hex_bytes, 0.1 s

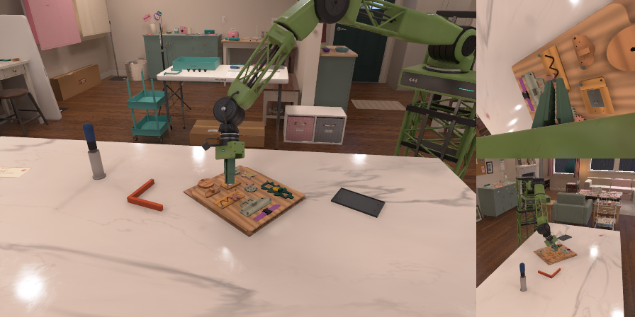R -26 536 857, 1 85 -52, -55 44 71, 6. Base. Camera 593, 0 45 89, 100 0 0

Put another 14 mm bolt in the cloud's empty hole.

89988582C74C80A693FF9800800800
